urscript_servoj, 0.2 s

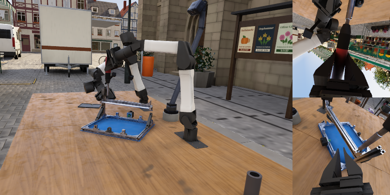R joints 4 22 107 66 28 43, 331 -117 129, -18 87 -45, 79 40 46, 13. L joints 52 7 82 25 94 2, 374 -91 292, 61 -68 -41, 74 67 -1, 31. Camera 655 1112 408, -39 -90 -21, -92 39 5
servoj([0.0660, 0.3762, 1.8667, 1.1516, 0.4889, 0.7444]) # right
rq_move(209) # right
servoj([0.9138, 0.1258, 1.4238, 0.4409, 1.6380, 0.0384]) # left
rq_move(150) # left

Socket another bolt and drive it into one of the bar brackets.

servoj([0.9052, 0.1258, 1.4238, 0.4409, 1.6380, 0.0472]) # left
rq_move(184) # left
